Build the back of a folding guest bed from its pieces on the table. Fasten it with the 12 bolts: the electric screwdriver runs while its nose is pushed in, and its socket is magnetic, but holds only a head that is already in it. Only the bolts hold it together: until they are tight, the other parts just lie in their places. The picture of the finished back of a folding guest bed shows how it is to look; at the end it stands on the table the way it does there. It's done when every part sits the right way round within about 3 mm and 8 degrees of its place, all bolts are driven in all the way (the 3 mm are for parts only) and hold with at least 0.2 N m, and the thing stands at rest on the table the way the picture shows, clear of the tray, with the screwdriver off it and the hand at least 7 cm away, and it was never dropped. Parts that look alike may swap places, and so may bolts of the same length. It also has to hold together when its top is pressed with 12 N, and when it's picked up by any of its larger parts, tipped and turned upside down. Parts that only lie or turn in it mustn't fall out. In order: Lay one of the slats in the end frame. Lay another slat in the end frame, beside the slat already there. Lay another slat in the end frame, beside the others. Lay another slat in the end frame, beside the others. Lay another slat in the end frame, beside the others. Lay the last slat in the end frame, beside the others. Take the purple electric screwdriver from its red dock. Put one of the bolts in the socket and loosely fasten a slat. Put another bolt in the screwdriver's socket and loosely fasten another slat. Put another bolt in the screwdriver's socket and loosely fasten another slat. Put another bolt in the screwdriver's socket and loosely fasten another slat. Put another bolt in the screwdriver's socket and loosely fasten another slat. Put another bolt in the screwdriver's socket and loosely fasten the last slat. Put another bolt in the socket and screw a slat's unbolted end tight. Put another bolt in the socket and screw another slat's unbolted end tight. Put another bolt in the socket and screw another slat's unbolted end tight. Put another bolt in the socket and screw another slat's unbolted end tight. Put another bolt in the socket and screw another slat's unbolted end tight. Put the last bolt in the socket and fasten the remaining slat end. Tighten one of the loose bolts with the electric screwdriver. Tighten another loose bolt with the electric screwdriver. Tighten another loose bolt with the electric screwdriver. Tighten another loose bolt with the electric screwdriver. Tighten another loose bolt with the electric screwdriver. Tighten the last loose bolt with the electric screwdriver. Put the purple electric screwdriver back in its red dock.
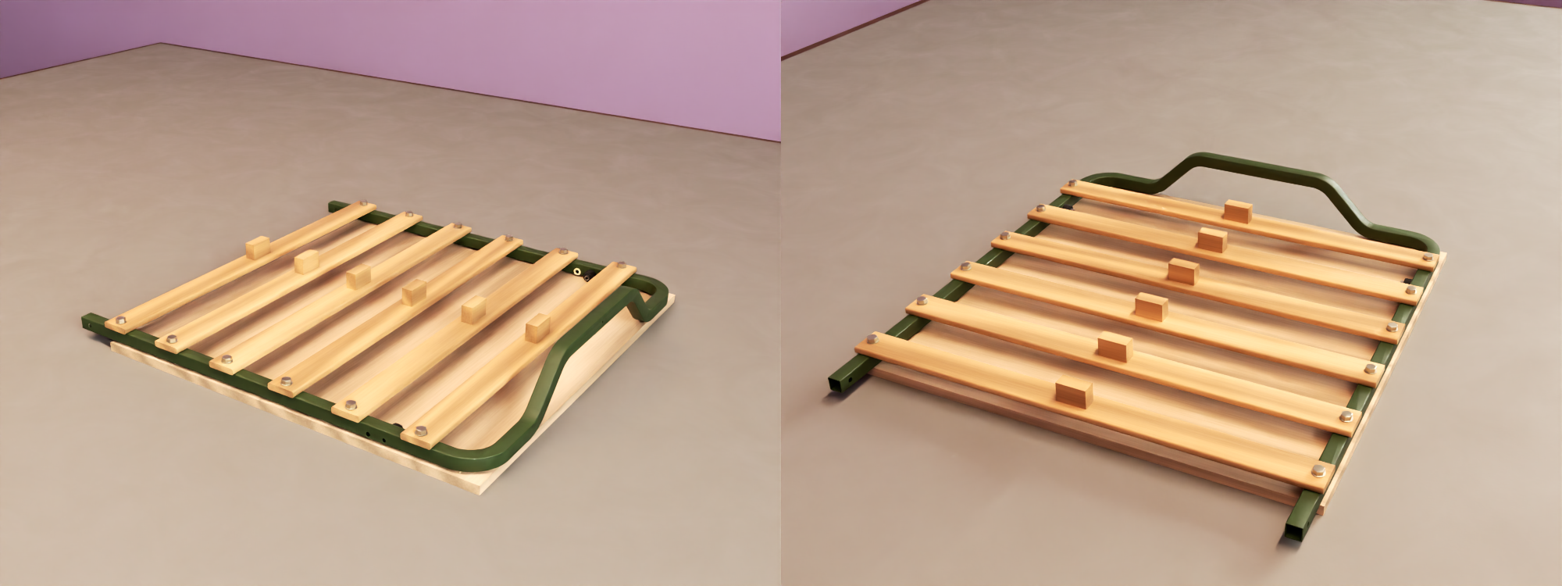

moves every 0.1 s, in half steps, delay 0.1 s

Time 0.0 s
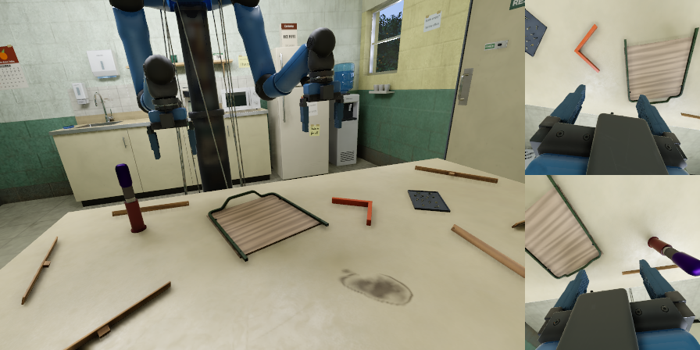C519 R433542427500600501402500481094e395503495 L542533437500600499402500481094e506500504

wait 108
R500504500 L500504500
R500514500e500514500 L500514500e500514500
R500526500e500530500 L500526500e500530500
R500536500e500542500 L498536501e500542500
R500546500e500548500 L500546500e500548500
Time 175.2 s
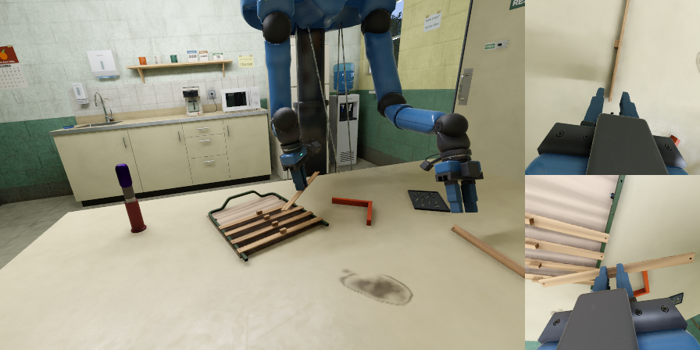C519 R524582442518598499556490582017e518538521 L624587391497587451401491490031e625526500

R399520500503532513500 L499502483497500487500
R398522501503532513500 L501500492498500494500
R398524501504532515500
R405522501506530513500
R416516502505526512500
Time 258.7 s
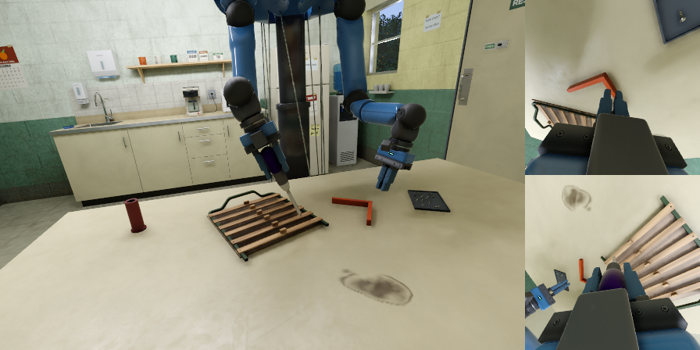C519 R504555404535593485407536506040e483513492 L590584432472596499548513413008e594521511

R417494437493482532500 L545506504513472484500
R422496437494482531500 L545508504512472483500
R429498442494484528500 L545508504512470483500
R443498456495488522500 L545512504512470483500
R463496471497492515500 L545516504512472483500
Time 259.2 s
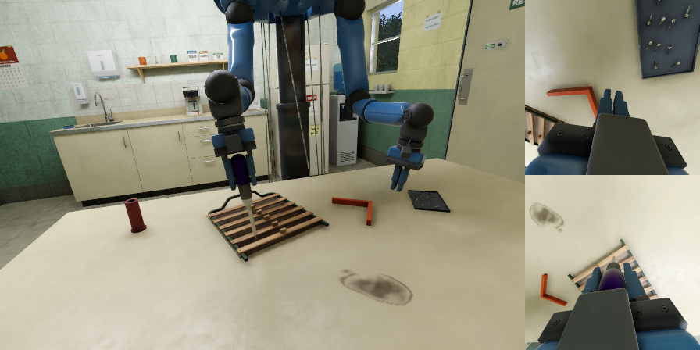C519 R482555386510598483401508488040e480502477 L602586434487599505572513432008e596520509

R480496485498496510500 L546516506513472484500
L546518509513472484500
L545518507512470483500
L546516506512470483500
L544514506510474484500
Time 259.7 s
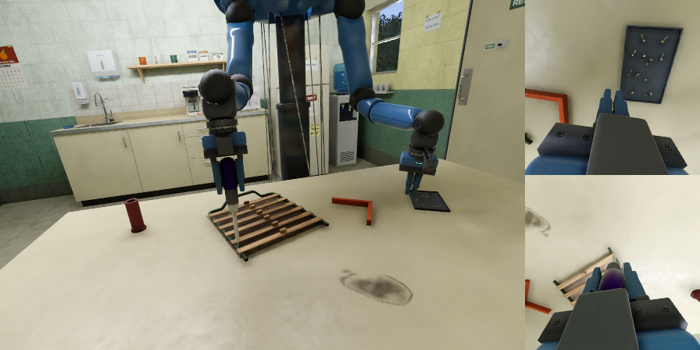C519 R476555382503598481401500485040e479499474 L615591435499599516590508457008e598518503

L538514505509476485500
L529510504507482489500
L521506503505488493500
L513502503503492495500
hold
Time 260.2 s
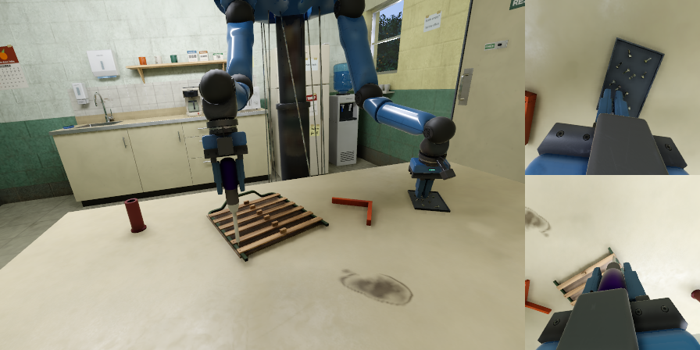C519 R477555382503598481401500485040e480499474 L624595437506597524597500476008e601516497

hold
hold
hold
hold
hold
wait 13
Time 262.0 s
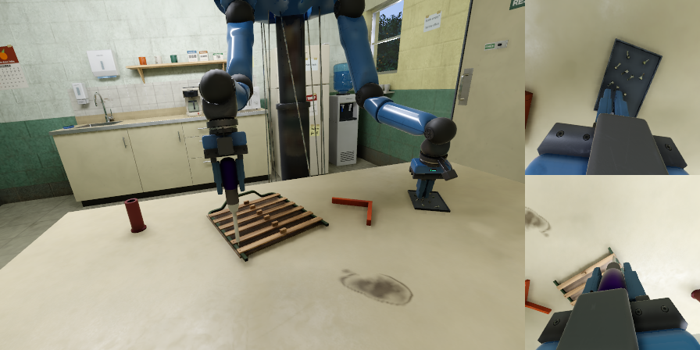C519 R477555382503598481401500485040e480499474 L625595437507597525597499477008e601515496

hold
hold
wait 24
R504500502
R508504504
R511508504
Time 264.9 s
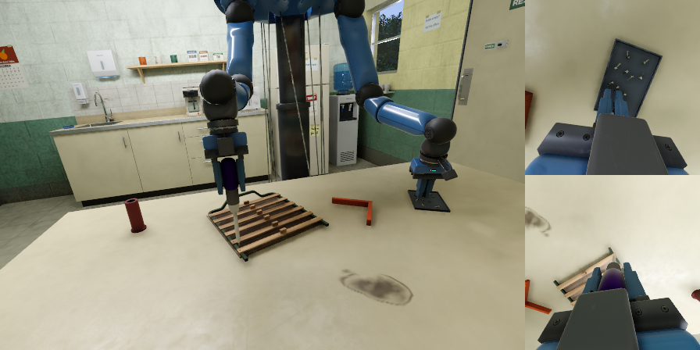C519 R477556382503598481401500485040e480499474 L625595437507597525597499477008e601515496

R508510504
R503510503
R500506503
R498504501
R500502500
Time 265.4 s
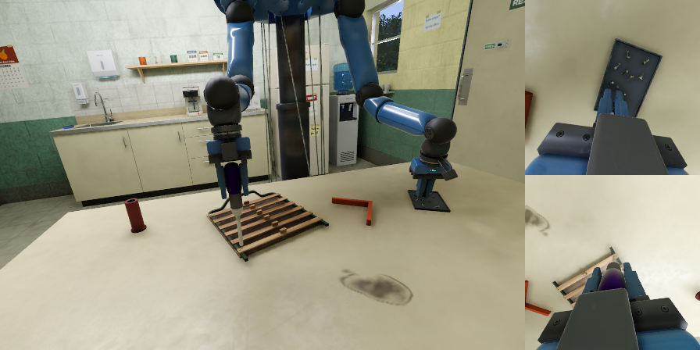C519 R478559383503598481401500485040e480500474 L625595437507597525597499477008e601515496

R500500500
hold
R500500503
hold
hold
hold
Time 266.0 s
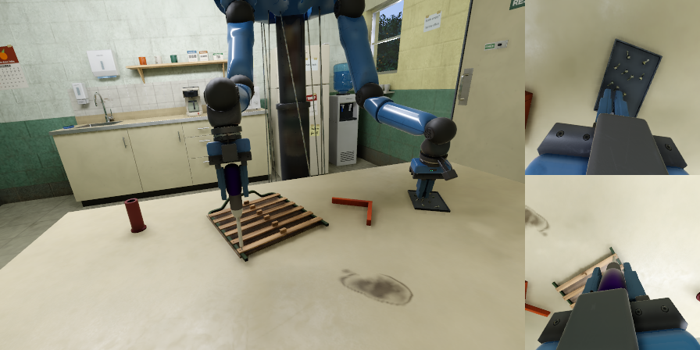C519 R478559383503598481401500485040e480500474 L625595437507597525597499477008e601515496

hold
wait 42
R500498500 L499504498500504500500
R500494500 L498512494500508500500
R499494498 L496518493500508500500
R493492495 L498518494
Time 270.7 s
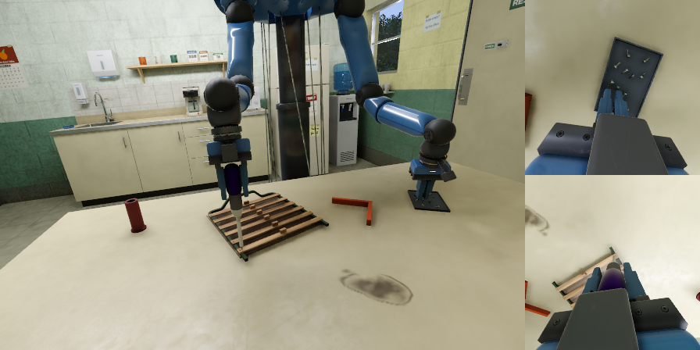C519 R478559383503598481401500485040e480500474 L625596436507597525597499474008e601515495

R493494495 L499518498500502500500
L501516502
L501510502
R501498502 L502504499498500501492
hold
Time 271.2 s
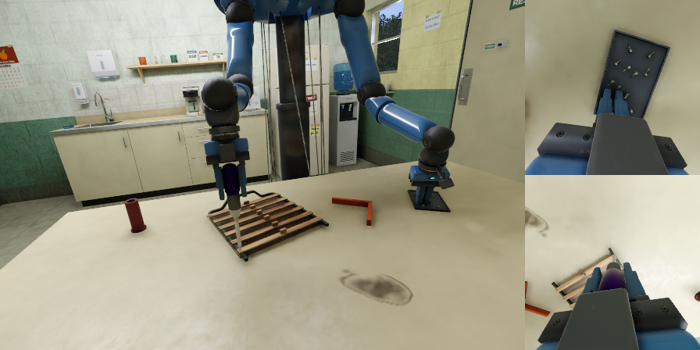C519 R477559382503598481401500485040e480499473 L624601435508597525596499472008e601514493

hold
R502500499
hold
R500500500 L501502502
R500500500
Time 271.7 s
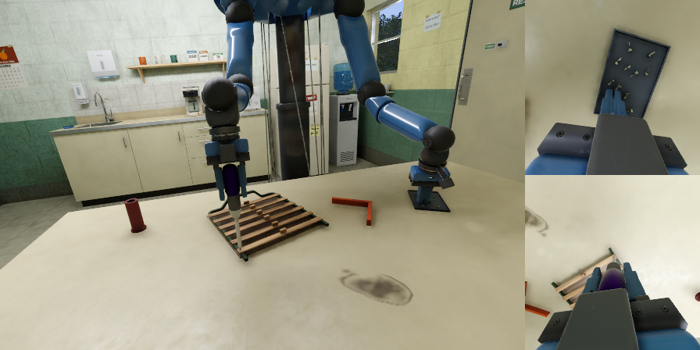C519 R477559382503598481401500485040e480499474 L624601435507597524596500472002e602514492

R500502500
hold
hold
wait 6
R500500500
R500496500
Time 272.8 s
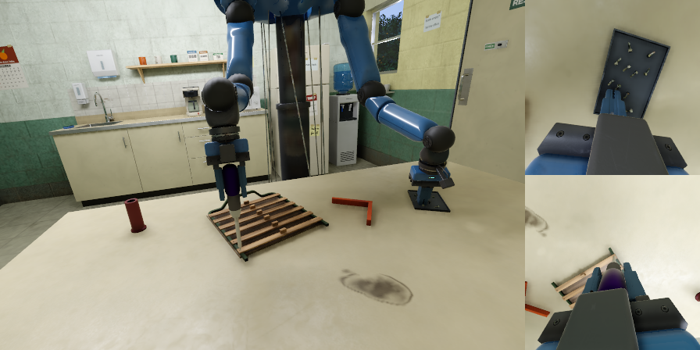C519 R477559382503598481401500485040e480499473 L624601435507597524596500472002e602514493

R498494501
R499494498
R499496498
hold
R500498500
R500500500
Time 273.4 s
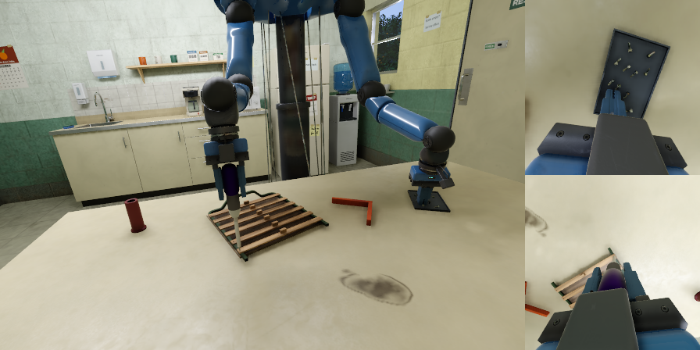C519 R477559382503598481401500485040e480499473 L624601435508597524596499472002e602514493

hold
R501500502
hold
hold
R500502500
hold
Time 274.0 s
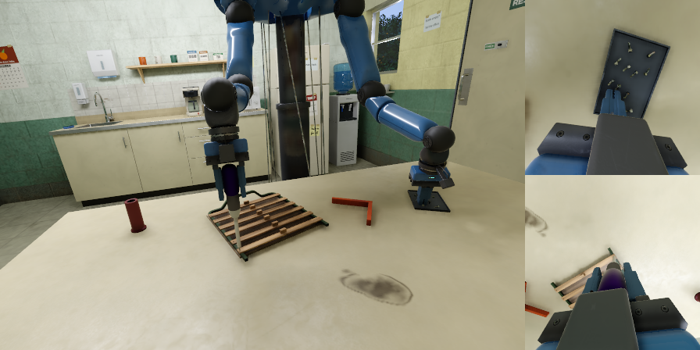C519 R477559382503598481401500485040e480499474 L624601435508597524596499472002e602514493

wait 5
R500500500
R502498499
R503496500
R506496501
R502496499
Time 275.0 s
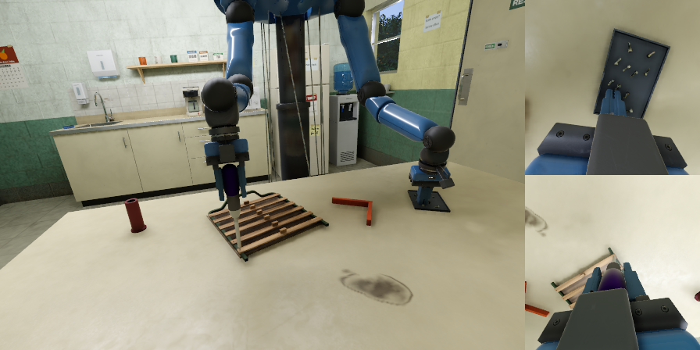C519 R477559382503598481401500485040e480499474 L624601435508597524596499472002e602514493

R497498500
R499498498
R502496496
R503496497
R501496504
